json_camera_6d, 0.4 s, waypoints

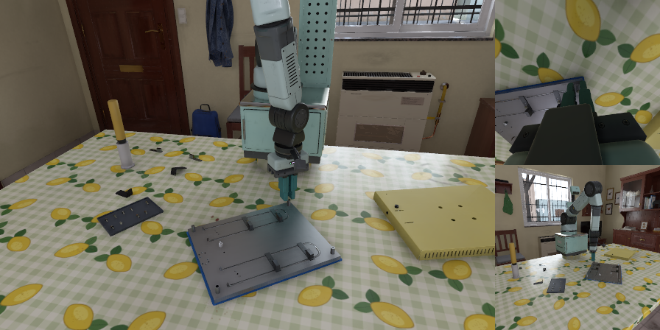R 108 78 875, 4 88 47, 93 -21 31, 11. Camera 1282, -4 -88 -46
{"arm": {"position": [0.108, 0.078, 0.875], "rotation": [-0.375, -0.420, 0.827, 0.926, -0.211, 0.313], "gripper": 0.011}}

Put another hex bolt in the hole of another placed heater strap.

{"arm": {"position": [0.108, 0.080, 0.874], "rotation": [-0.375, -0.419, 0.827, 0.926, -0.210, 0.313], "gripper": 0.019}}
